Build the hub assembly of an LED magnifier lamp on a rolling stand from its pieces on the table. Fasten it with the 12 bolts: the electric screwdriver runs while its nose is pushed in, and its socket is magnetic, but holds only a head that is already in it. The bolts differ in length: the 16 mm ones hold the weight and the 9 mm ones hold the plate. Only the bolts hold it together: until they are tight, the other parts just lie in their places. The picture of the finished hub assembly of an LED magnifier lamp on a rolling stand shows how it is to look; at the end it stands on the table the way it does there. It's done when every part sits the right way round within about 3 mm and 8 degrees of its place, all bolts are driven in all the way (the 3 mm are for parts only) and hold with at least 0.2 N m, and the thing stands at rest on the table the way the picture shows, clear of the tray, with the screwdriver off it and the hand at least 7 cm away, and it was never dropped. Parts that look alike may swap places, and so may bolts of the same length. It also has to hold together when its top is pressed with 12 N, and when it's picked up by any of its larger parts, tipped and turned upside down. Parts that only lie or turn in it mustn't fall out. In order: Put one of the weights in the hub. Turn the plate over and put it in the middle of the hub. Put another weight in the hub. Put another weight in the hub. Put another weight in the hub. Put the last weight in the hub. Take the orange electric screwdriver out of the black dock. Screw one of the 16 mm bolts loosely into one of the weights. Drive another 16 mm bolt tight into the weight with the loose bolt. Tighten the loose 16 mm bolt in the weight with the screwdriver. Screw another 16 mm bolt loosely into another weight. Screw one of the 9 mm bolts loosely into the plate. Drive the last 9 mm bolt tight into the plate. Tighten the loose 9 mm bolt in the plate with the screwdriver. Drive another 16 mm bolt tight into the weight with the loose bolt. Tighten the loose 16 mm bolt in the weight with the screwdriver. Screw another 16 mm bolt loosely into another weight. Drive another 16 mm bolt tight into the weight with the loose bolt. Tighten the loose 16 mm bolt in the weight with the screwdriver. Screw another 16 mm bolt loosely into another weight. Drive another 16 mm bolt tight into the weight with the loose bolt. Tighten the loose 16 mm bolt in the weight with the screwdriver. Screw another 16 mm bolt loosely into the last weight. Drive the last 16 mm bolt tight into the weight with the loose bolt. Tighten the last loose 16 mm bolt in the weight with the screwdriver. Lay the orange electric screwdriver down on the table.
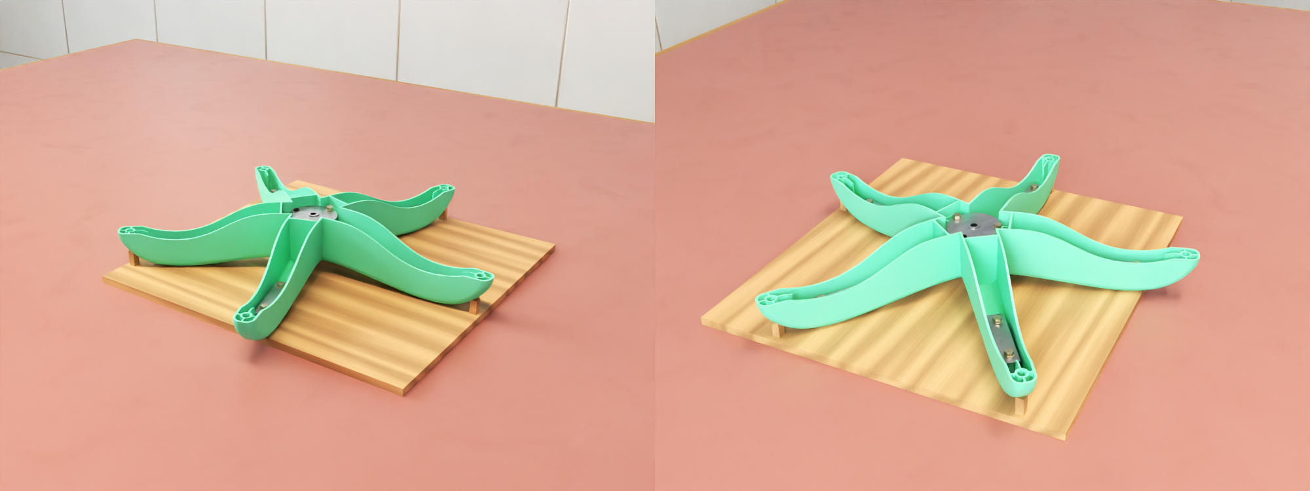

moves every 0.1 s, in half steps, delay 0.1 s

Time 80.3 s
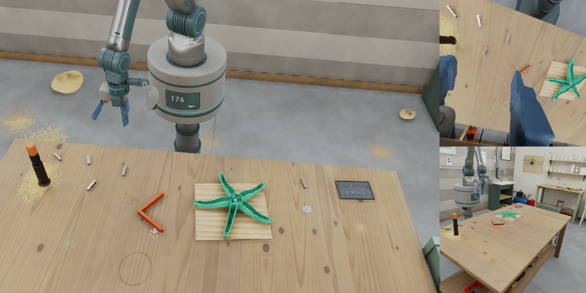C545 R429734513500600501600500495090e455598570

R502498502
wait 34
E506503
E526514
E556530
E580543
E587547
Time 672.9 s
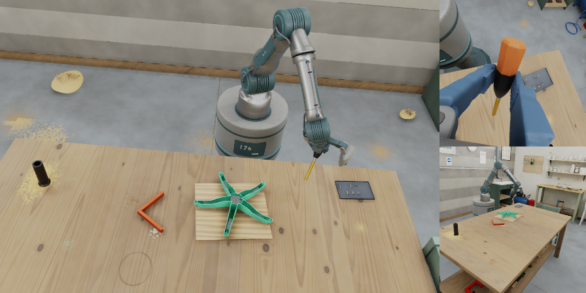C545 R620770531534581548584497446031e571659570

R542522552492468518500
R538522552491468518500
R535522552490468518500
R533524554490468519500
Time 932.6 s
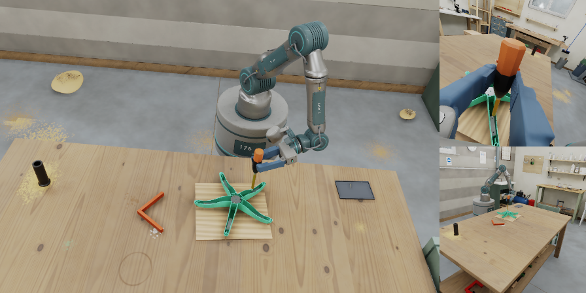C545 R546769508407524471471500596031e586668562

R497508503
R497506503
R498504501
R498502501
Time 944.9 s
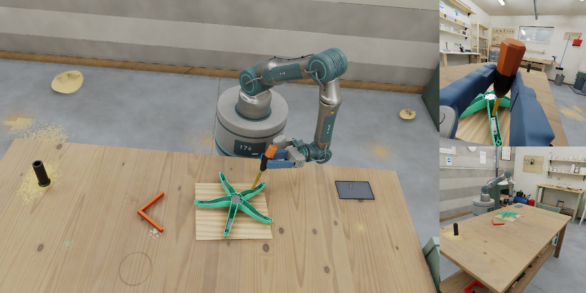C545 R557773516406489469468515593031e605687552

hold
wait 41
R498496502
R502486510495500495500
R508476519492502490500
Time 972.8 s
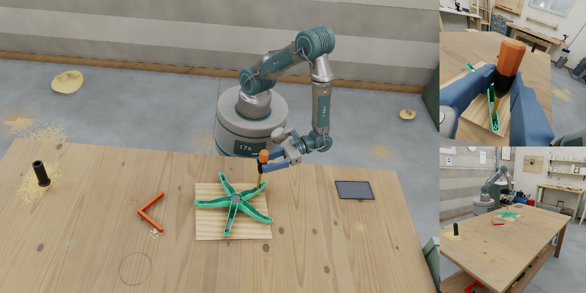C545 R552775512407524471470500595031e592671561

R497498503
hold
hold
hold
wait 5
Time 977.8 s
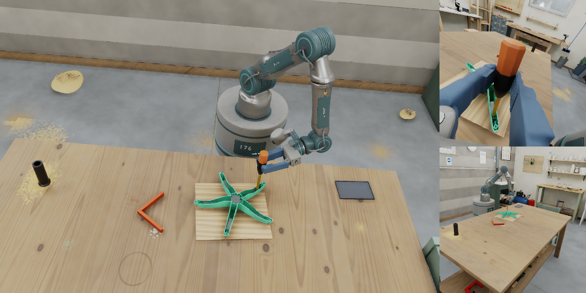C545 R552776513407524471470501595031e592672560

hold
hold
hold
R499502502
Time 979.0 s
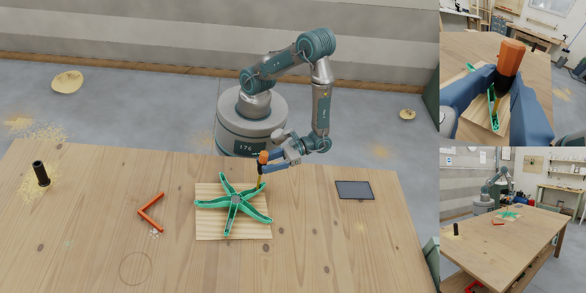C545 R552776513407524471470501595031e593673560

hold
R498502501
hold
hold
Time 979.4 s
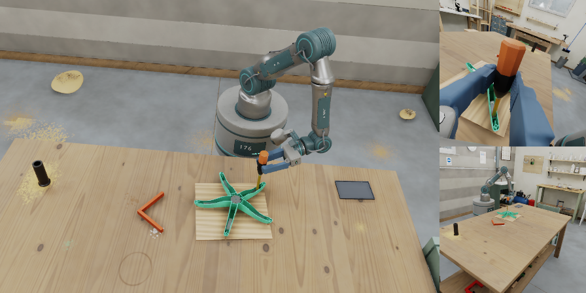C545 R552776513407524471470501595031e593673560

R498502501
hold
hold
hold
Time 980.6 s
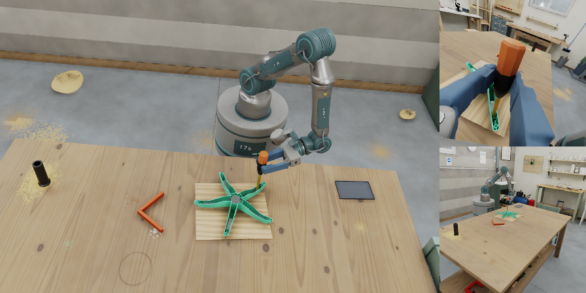C545 R552777513407524471470501595031e593673560

hold
R498502501
hold
hold
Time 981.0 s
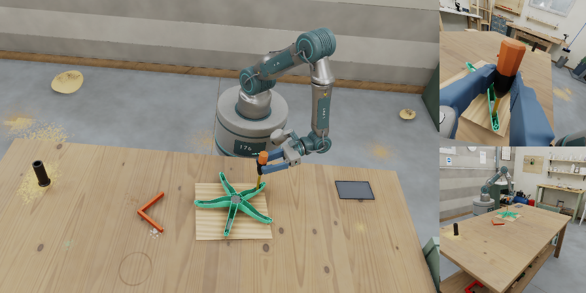C545 R552777513407524471470501595031e593673560

R499502502
hold
hold
R497502503
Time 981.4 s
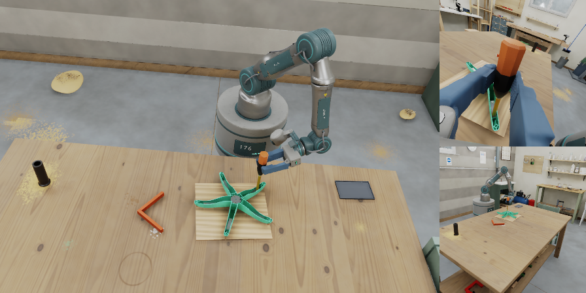C545 R552777513408524470469501595031e593673560

hold
hold
hold
hold
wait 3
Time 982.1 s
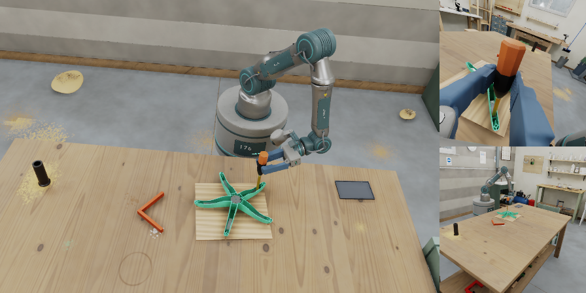C545 R552777513407524471470501595031e593673560

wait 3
R498496501
R499494502499502502500
R508496509493500508500
R518498518487500515500
R525500522481500522500
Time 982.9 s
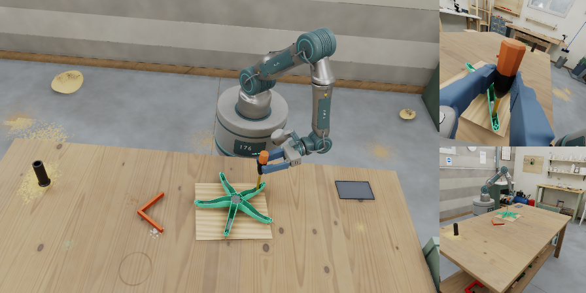C545 R553776513407522471471502596031e594674560

R527502523480502524500
R526504524481500525500
R523504522481500521500
R518504520482500519500
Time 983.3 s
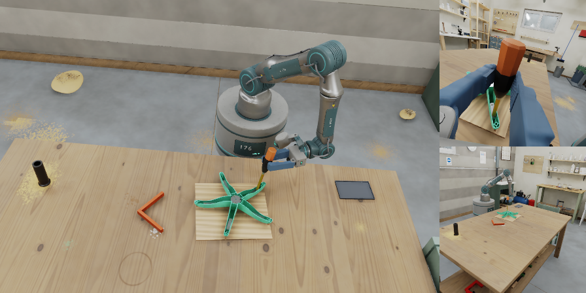C545 R559777518405502469469509595031e605684556

R514504516486500514500
R507500510491500509500
R503494504
R500486502
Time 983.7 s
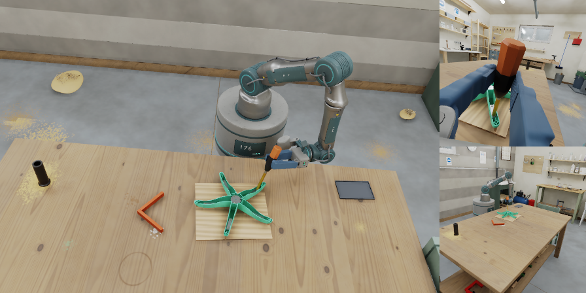C545 R562778521406490469468514594031e612692554

R501476504
R502470508
R498470502500500498500
R483470487507500492500
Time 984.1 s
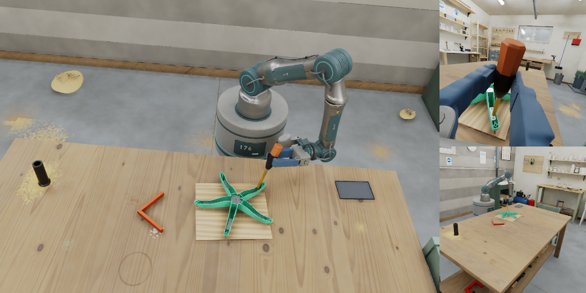C545 R563775521405489469468515594031e611689555

R466472472513502485500
R455478468515500480500
R455484468515500479500
R455490466517498479500
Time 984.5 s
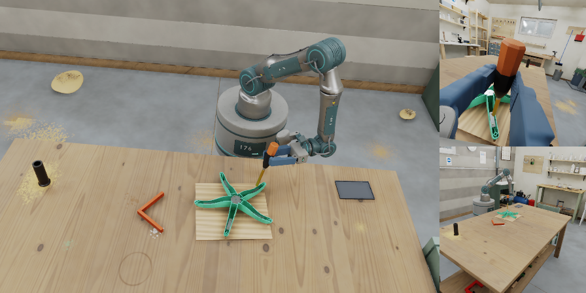C545 R559770517405498470470511595031e601679558

R455496463516498480500
R457500466515500480500
R461504471514500481500
R476502481
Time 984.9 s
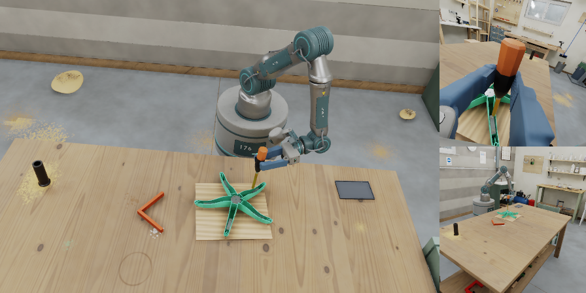C545 R548769509406517471471503596031e589671560

hold
hold
hold
hold
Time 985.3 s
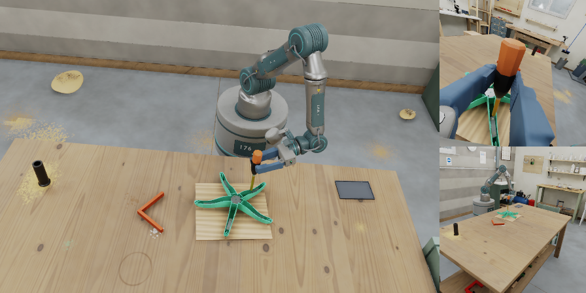C545 R545770506407523471471501596031e586669561

R498496501501500498500
hold
hold
R499498504
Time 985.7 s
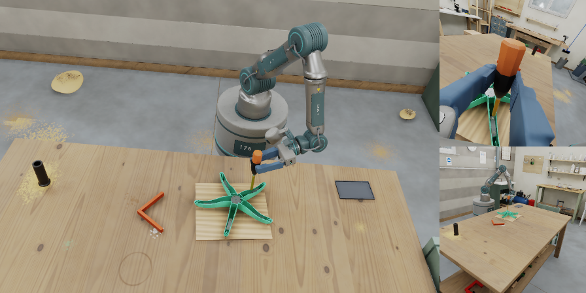C545 R545770506407524471471501596031e585668561

hold
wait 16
R499500502
R499506502
R499510502
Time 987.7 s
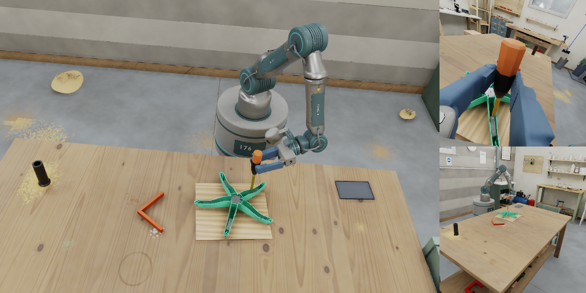C545 R545770507407524471471501596031e585669561

R498510501
R498508501
R498508501
R499508502
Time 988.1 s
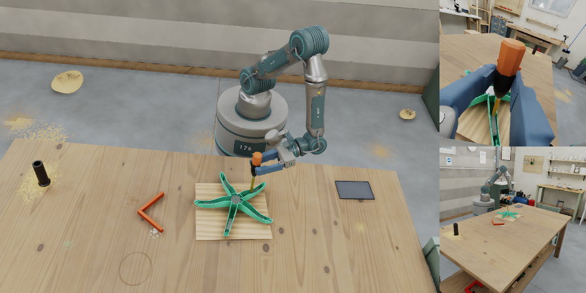C545 R545773506407524471471501596031e586670559

R499508504
R497506503
R498504501
R498502501
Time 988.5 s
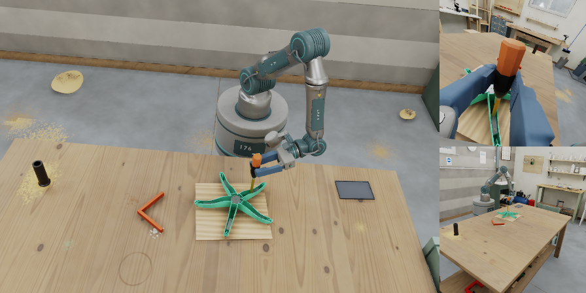C545 R545775507407524471471501596031e587672558

R499502502
R499502502
hold
R498502501
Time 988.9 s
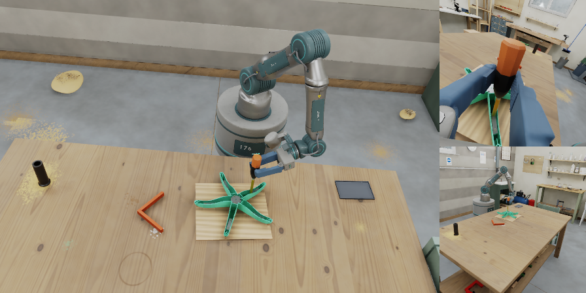C545 R545775507407524471471501596031e588672557

R498504501
hold
R498504501
hold
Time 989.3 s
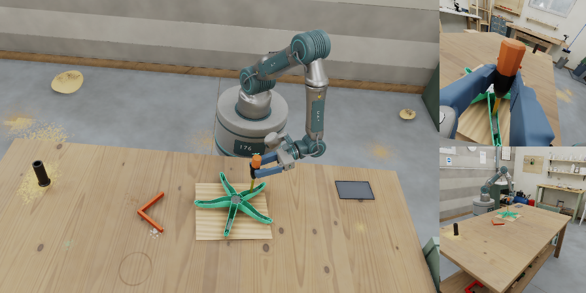C545 R545776507407524471471501596031e588673557

R498504501
hold
R500504500
R500504500
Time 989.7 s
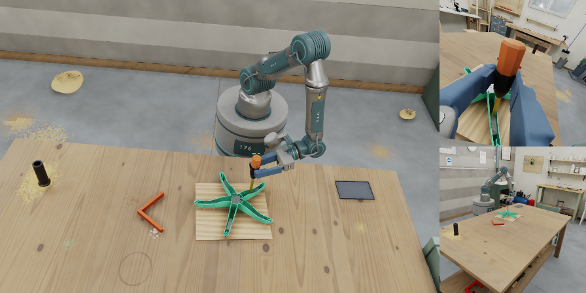C545 R545776507407523472471500596031e588673556

hold
R497496501500500500500
R497496501500500500500
R497500501498500499500
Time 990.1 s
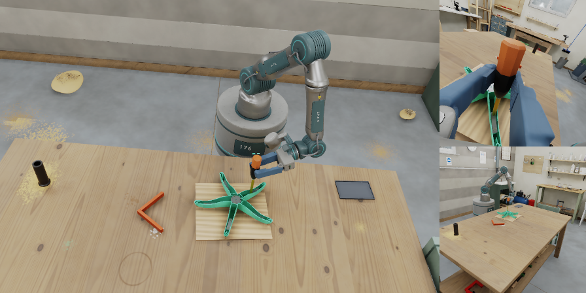C545 R545776507407524472471499596031e588673556

hold
hold
hold
hold
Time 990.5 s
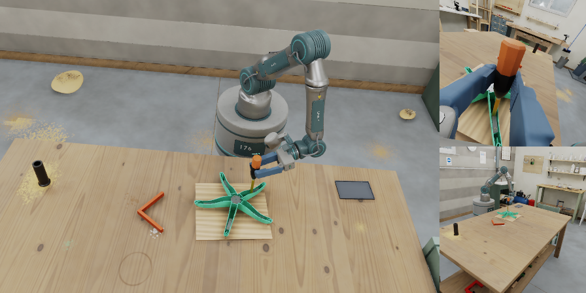C545 R546776506407524471471500596031e588673557

hold
hold
hold
hold
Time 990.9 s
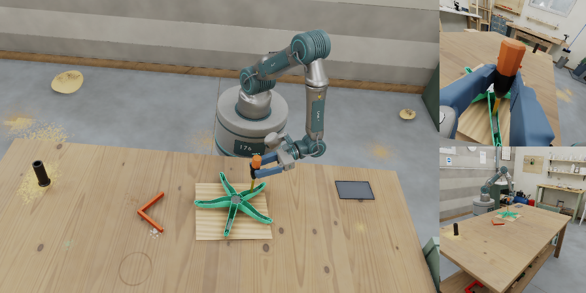C545 R545776507407524471471500596031e588673557

hold
hold
R496500501
hold
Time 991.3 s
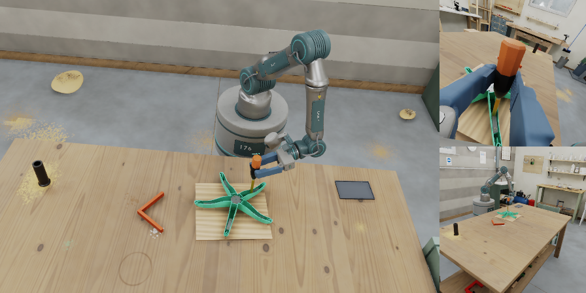C545 R545776507407524471471500596031e588673557

R498500501
hold
hold
hold
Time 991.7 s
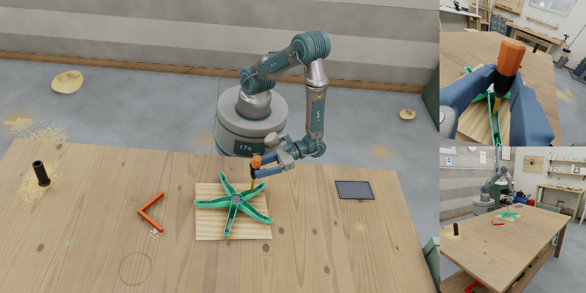C545 R546776506407524471471500596031e588673557

hold
R497500503
hold
hold
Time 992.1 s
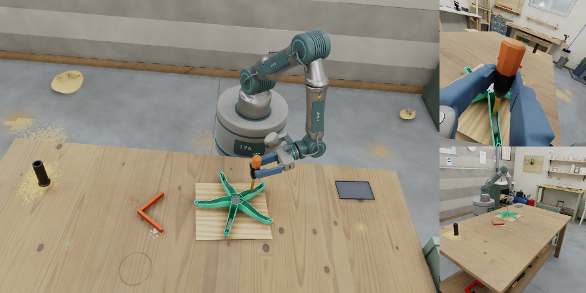C545 R546776506407524471471500596031e588673557

hold
hold
hold
hold
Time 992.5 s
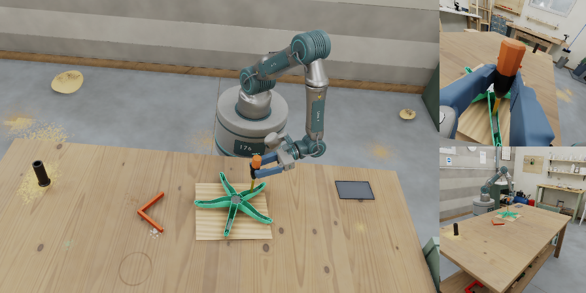C545 R546776507407524471471501596031e588673557

hold
hold
hold
hold
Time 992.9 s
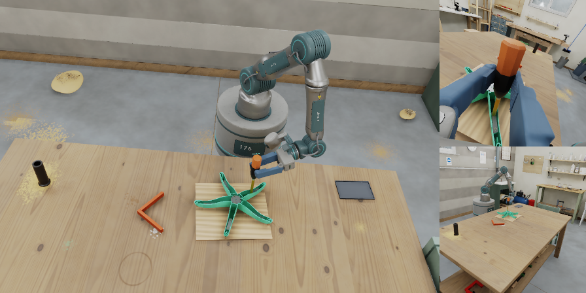C545 R546776507407524471471501596031e588673557

R498502501
R496502501
hold
hold
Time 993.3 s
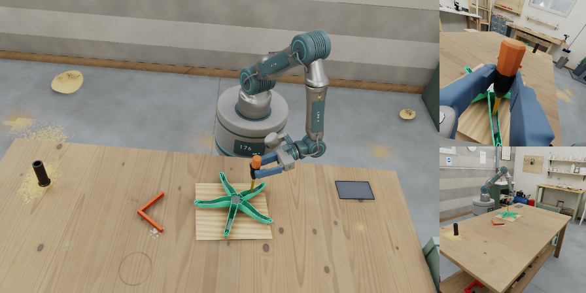C545 R546777506407524471471500596031e588673556

R498500501
hold
hold
hold
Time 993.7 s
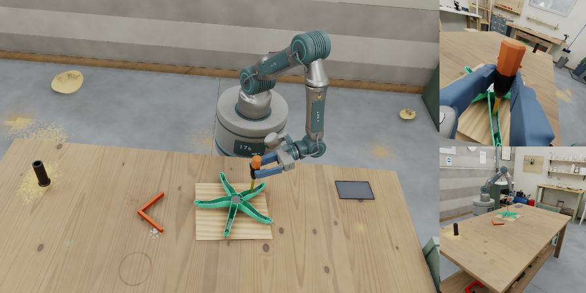C545 R545777506407524471471500596031e588673556

hold
hold
hold
hold
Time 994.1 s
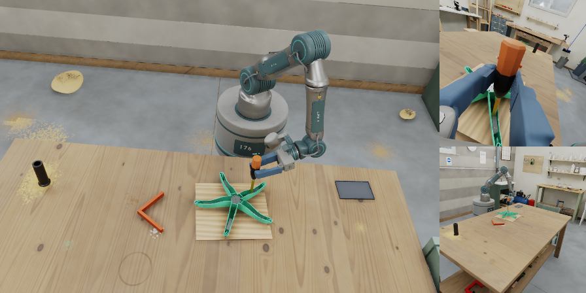C545 R546777506407524471471500596031e588673556

hold
hold
hold
hold
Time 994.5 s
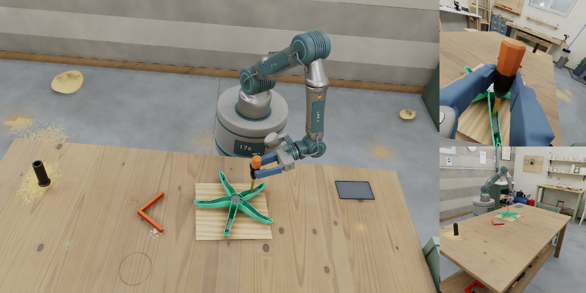C545 R546777506407524471471500596031e588673556

R498502501
hold
hold
hold
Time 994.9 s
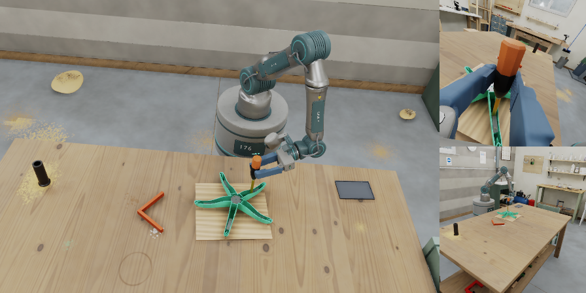C545 R546777506407524471471500596031e588673556

hold
hold
hold
R497500503
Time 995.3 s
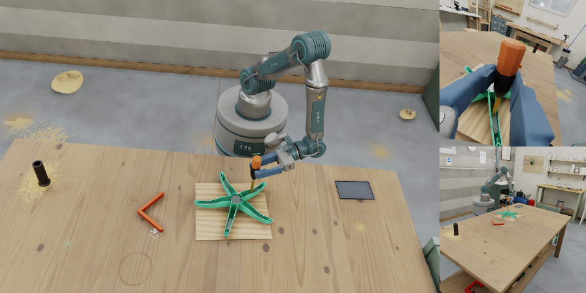C545 R546777506407524471471500596031e588673556

hold
hold
hold
R498502501
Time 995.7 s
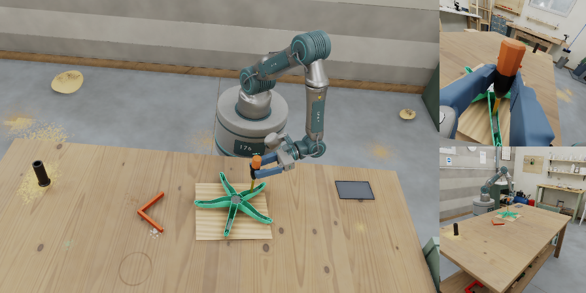C545 R546777507407524471471500596031e588673556

hold
hold
hold
hold
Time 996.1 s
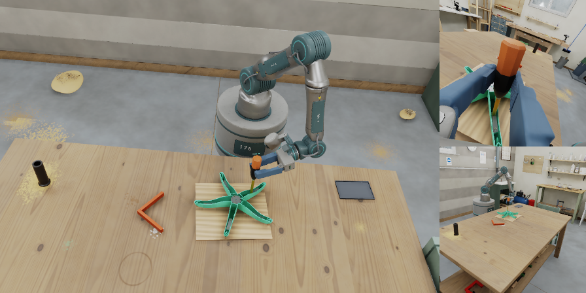C545 R546777506407524471471500596031e588673556

hold
hold
hold
hold
